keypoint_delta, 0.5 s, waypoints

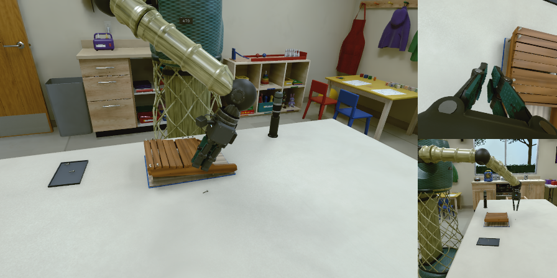R -15 403 651, -45 89 -6, -15 -2 99, 12. Base. Camera 517, 1 45 89, 100 -2 0

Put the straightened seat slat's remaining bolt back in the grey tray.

R498565498502502502503501502
